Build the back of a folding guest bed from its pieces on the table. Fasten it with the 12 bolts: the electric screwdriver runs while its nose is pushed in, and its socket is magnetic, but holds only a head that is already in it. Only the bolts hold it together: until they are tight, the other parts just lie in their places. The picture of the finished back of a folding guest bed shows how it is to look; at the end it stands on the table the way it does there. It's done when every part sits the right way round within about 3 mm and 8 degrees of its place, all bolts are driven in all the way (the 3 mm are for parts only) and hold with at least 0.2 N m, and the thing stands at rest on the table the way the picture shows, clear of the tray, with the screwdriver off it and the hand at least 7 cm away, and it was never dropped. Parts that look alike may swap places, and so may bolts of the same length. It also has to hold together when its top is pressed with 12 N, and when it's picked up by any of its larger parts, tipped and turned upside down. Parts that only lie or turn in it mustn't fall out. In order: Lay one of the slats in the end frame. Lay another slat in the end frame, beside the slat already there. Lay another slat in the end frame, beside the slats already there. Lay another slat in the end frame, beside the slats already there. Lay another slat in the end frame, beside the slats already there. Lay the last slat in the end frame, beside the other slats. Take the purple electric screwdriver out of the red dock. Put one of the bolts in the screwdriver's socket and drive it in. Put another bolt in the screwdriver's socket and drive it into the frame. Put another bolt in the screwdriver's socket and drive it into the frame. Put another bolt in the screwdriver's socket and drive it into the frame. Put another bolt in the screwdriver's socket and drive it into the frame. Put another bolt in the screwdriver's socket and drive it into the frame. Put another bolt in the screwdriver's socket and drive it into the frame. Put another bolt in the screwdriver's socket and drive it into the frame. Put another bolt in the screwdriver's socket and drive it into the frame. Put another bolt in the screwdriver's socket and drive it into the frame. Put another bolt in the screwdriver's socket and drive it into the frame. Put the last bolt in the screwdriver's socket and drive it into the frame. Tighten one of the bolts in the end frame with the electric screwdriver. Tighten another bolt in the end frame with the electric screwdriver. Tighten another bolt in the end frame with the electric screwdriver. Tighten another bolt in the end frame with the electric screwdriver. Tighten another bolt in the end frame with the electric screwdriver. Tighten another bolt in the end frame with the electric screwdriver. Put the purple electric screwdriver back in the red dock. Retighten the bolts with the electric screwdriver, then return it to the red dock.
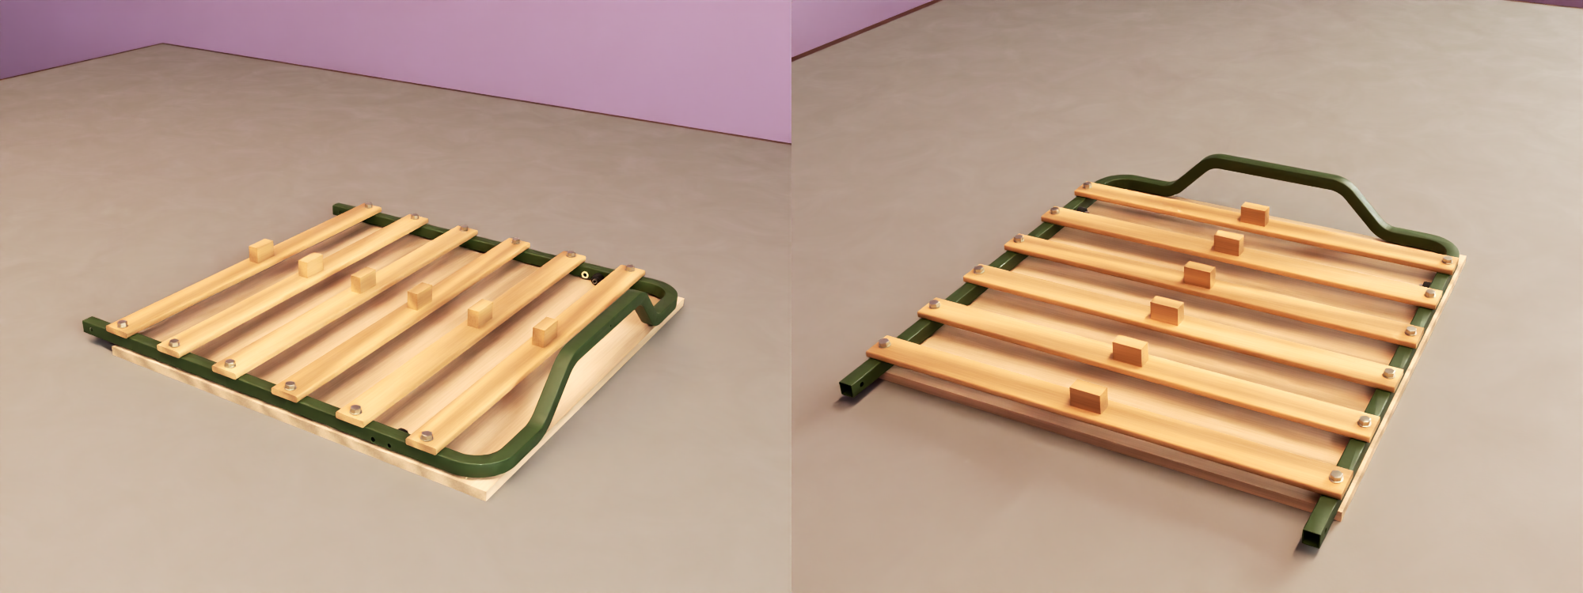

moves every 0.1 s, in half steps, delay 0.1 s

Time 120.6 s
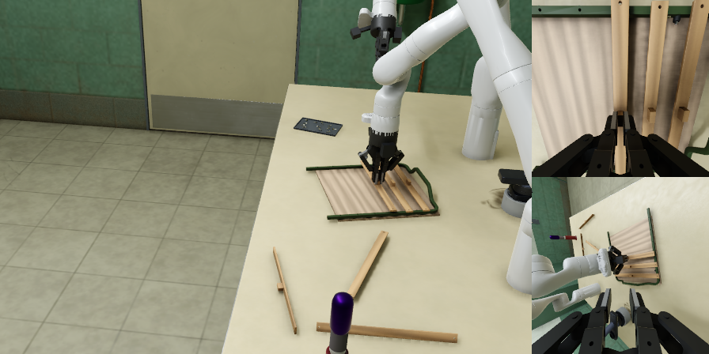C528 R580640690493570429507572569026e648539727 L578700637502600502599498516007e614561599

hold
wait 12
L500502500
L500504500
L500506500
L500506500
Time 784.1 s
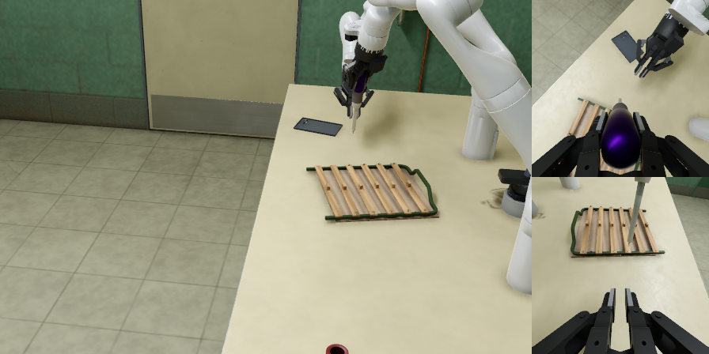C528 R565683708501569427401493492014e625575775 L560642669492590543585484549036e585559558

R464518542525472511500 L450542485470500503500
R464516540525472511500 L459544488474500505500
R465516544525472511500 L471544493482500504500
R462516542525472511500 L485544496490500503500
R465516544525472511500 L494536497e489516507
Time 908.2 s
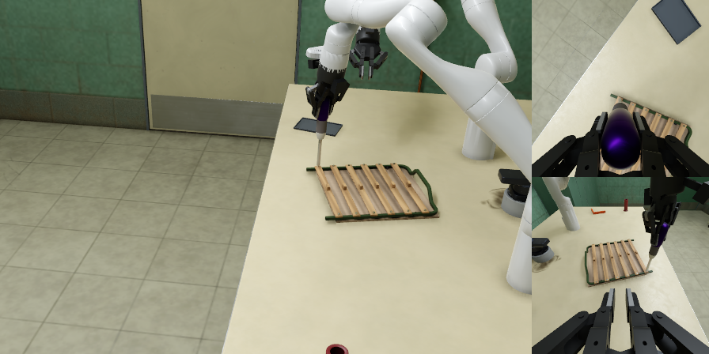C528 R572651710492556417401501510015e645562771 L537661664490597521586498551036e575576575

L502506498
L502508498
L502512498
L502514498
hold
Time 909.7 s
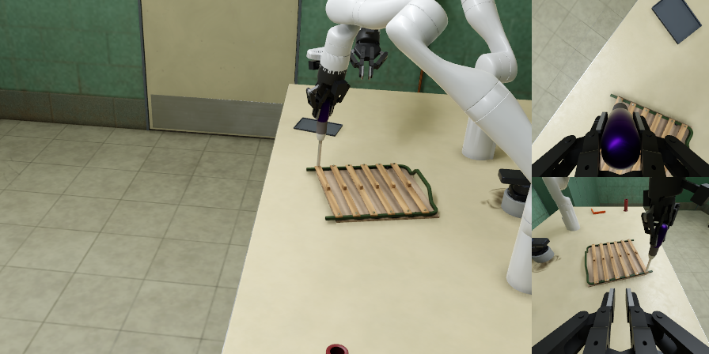C528 R572651710492556417401501510015e645562771 L538662663489597522586498551036e575575574

L502514498
hold
hold
hold
hold
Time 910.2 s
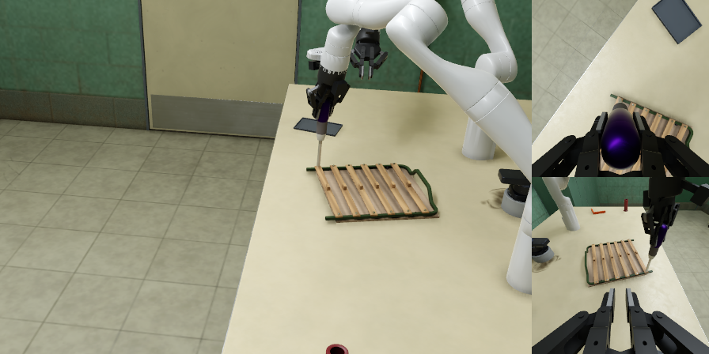C528 R572651710492556417401501510015e645562771 L538662663490597522586498551036e575575574

hold
hold
hold
hold
hold
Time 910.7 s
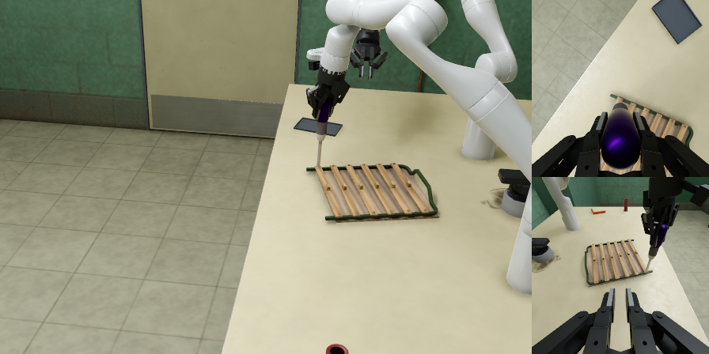C528 R572651710492556417401501510015e645562771 L538662663489597522586498551036e575575574

L500514498
hold
hold
L502512498
hold
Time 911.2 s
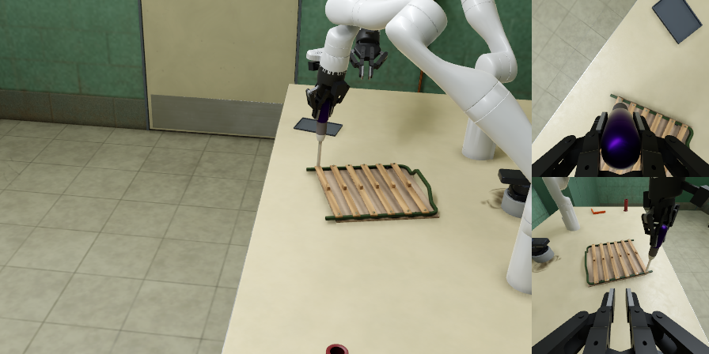C528 R572651710492556417401501510015e645562771 L538663663490597522586498551036e575576574

hold
L500512500
hold
L500514498
hold
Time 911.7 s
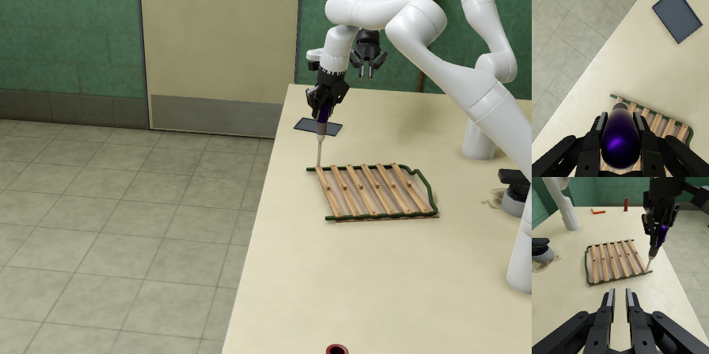C528 R572651710492556417401501510015e645562771 L538663664490597522586498551036e575576575

hold
hold
L502514498
L502510498
L500506498
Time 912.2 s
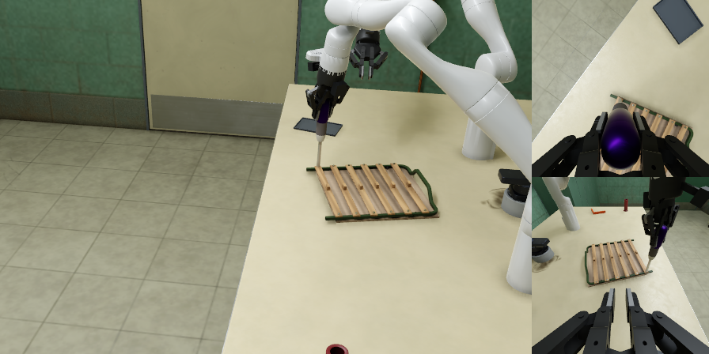C528 R572651710492556417401501510015e645562771 L538663663490597522586498552036e575576574

L500502498
L498500498
L498500500
hold
hold
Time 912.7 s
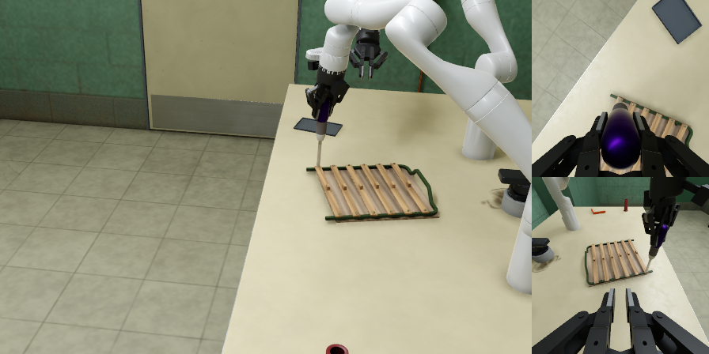C528 R572651710492556417401501510015e645562771 L537662663490597522586497551036e575576575

hold
L500500498
hold
hold
hold
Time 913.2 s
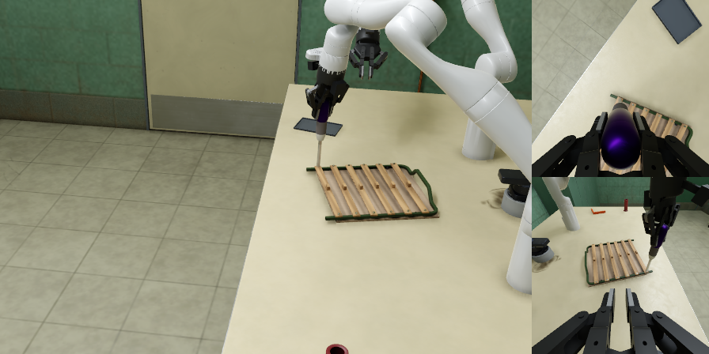C528 R572651710492556417401501510015e645562771 L537662663490597522586497551036e575576574

hold
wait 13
L496500498500500498500
L490500497503500494500
L474502487508500483500
L459502476515500474500
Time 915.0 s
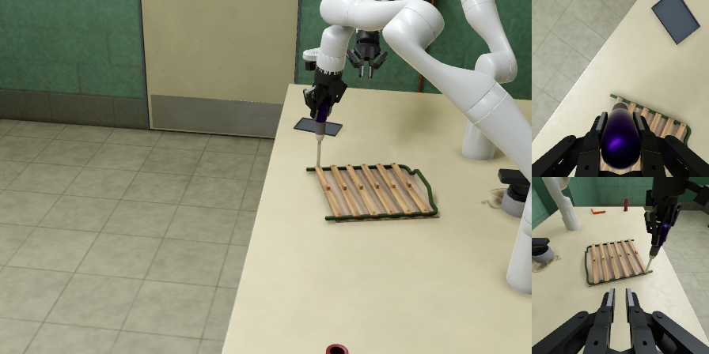C528 R572651710492556417401501510015e645562771 L536662663492597523586495551036e573577574

L450506469519500470500e439564452
L451510471519498470500
L455512475517498472500
L459512476517500474500
L470510481514500480500
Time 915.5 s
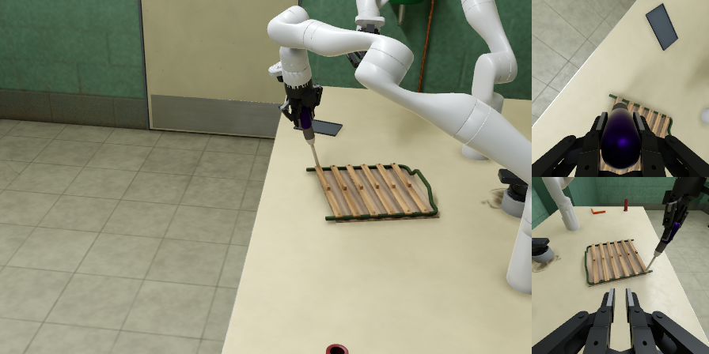C528 R573651710492556417401501510015e645562771 L525665656519591537580464548036e559595566

L483504492509500489500
L494496499504500496500
L494486499
L491478495
L489470493
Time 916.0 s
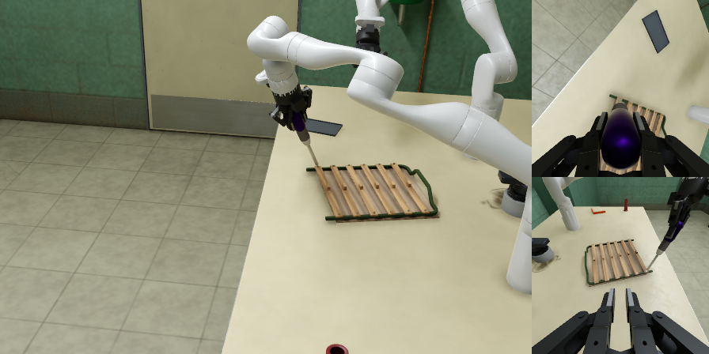C528 R572651710492556417401501510015e645562771 L519665653528585544575452545036e555603566

L495460490498500500500
L504454485498500502500
L513462474497500506500
L518480460495498509500
L525492451495500509500
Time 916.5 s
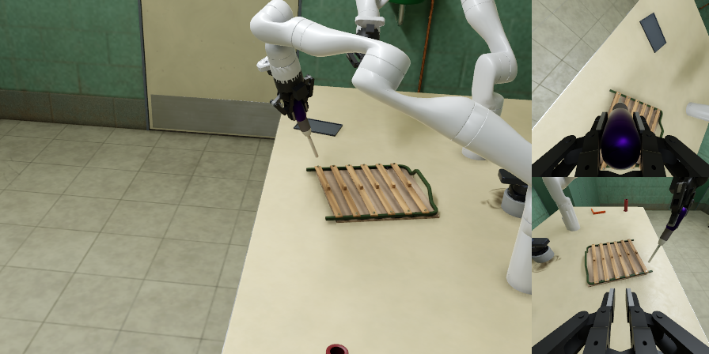C528 R572651710492556417401501510015e645562771 L520656648525587542577456546036e558597564

L530494444493500511500
L532494438493500513500e525440419
L535498432491500513500
L538498421489500513500
L543492417490502515500
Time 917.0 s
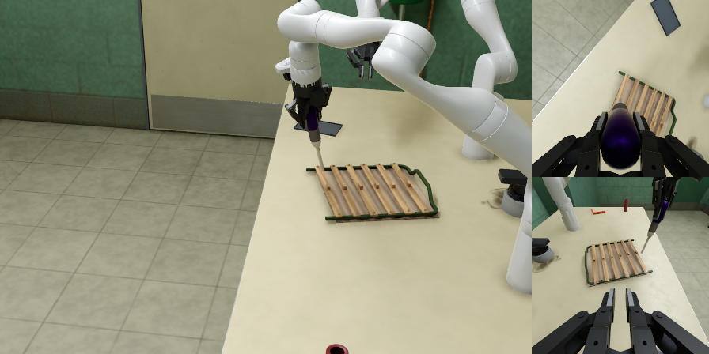C528 R572651710492556417401501510015e645562771 L529656632514592536581468549036e563581543

L547494410488500517500e564428427
L548498406488500519500
L548496406488500519500
L546496408488500517500
L540502421489500513500
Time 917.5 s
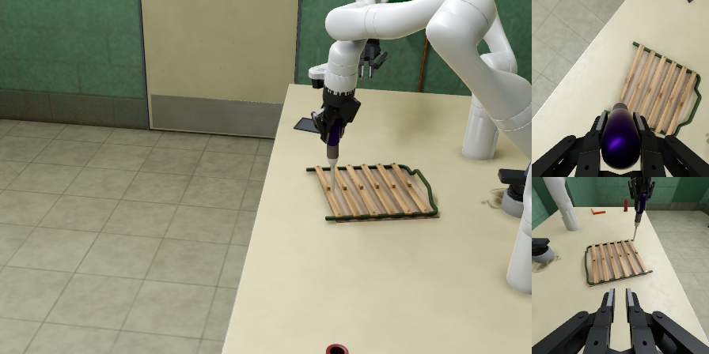C528 R572651710492556417401501510015e645562771 L541655608497597526585489552036e582561525

L530510440491500511500
L518518464
L508522485
L501516494498500500500
L500506500
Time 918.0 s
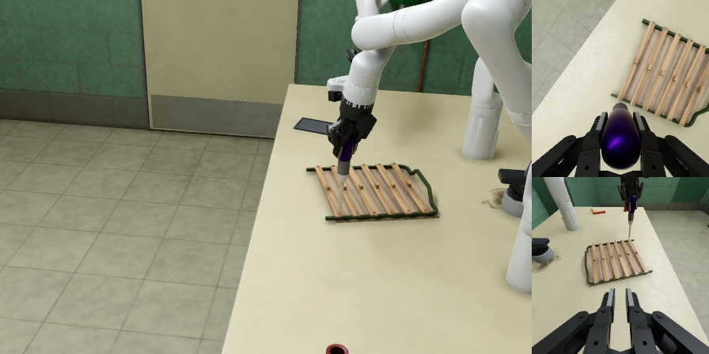C528 R572651710492556417401501510015e645562771 L547659597490597521585497552036e594553519

hold
hold
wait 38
L500500500
L502502502e493504495
L502504502
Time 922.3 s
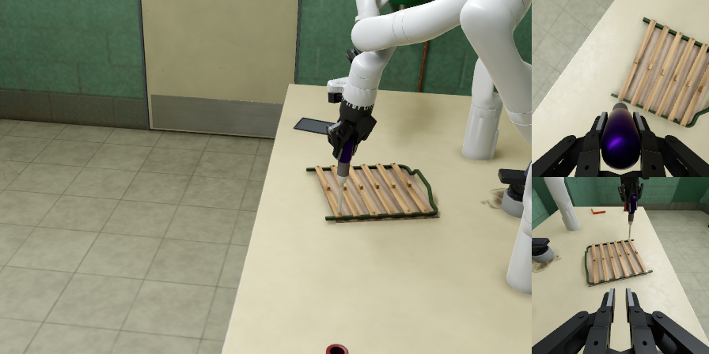C528 R572651710492556417401501510015e645562771 L547660597490597521585498552036e594553519

L500504500
L500502500
L500502500
hold
L500500500
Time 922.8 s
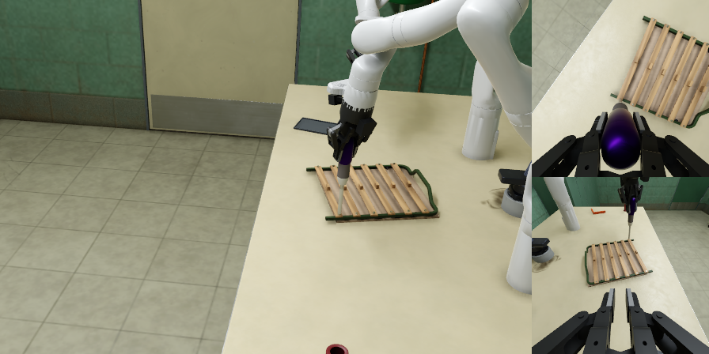C528 R572651710492556417401501510015e645562771 L547661597490597521585498552036e593554519

L502500502
L502502500
hold
L502506500
L502508500
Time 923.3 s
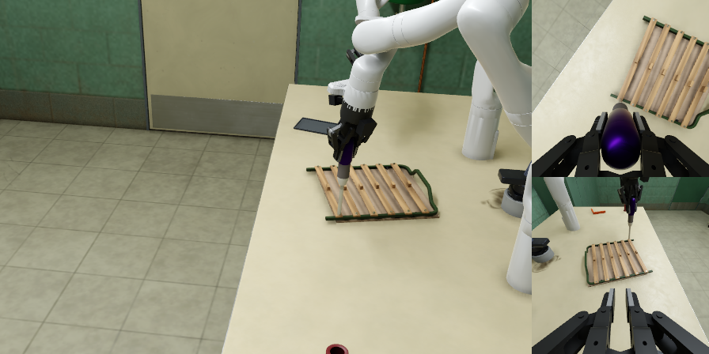C528 R572651710492556417401501510015e645562771 L547661597490597520585498552036e593554519

L504510500
L504510500
L504512500
L502512500
hold
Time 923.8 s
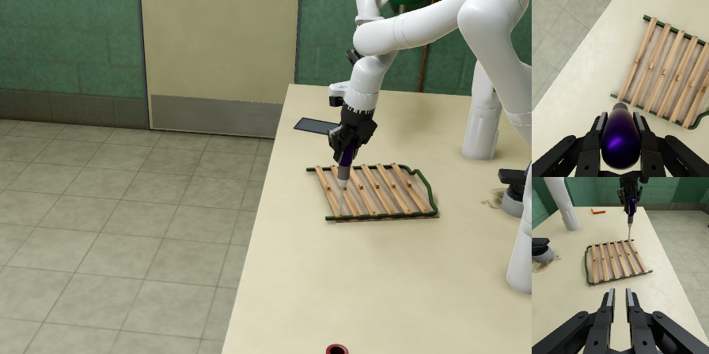C528 R572651710492556417401501510015e645562771 L548662597489597520585499552036e593554519

L502510498
hold
hold
hold
L502510500
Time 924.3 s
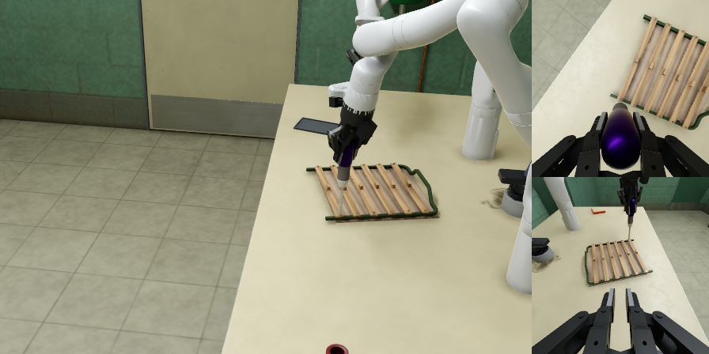C528 R572651710492556417401501510015e645562771 L547663597489597521585498552036e593554519

hold
hold
hold
L502510498
hold
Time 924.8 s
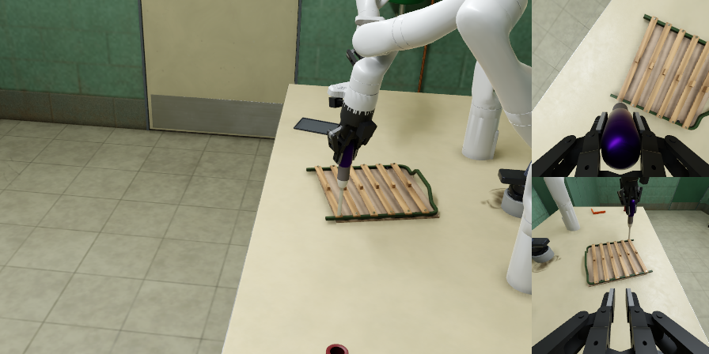C528 R572651710492556417401501510015e645562771 L547663597489597520585498552036e593554520

hold
hold
hold
hold
hold
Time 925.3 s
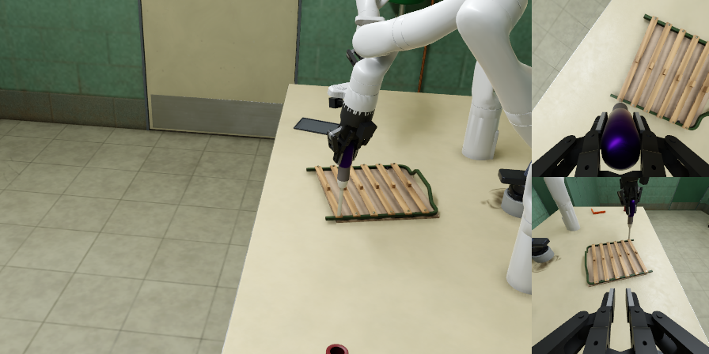C528 R572651710492556417401501510015e645562771 L548663597489597521585498552036e593554519

hold
hold
L502510500
L504510498
hold
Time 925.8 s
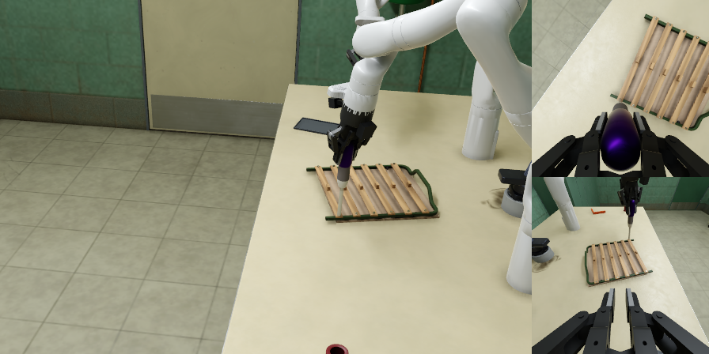C528 R572651710492556417401501510015e645562771 L547663597489597520585498552036e593554520

L502502500
L502498500
L502498500
L502498500
hold
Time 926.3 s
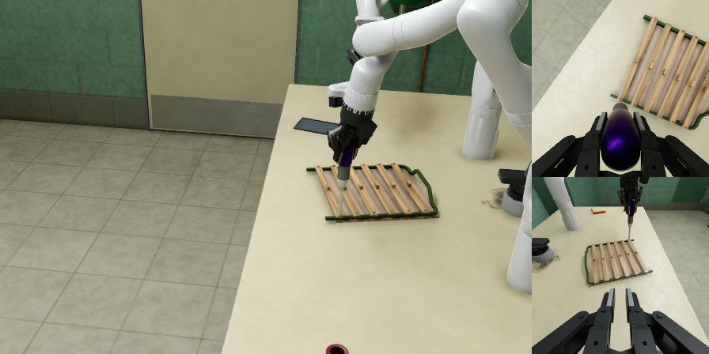C528 R572651710492556417401501510015e645562771 L547663597489597521585498552036e593554519

hold
hold
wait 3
L500498500
hold
hold
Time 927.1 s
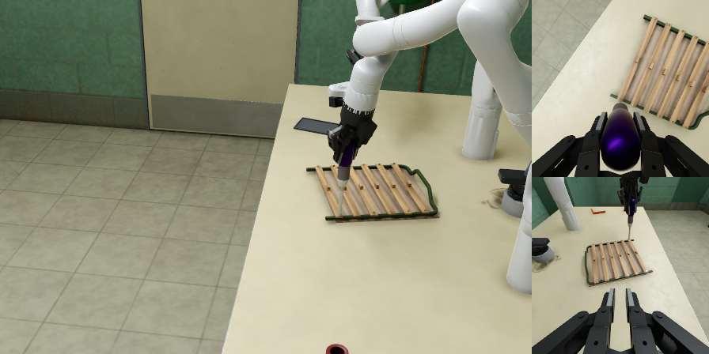C528 R572651710492556417401501510015e645562771 L547663597489597521585498552036e593554519

hold
hold
hold
hold
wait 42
L496498498502500496500
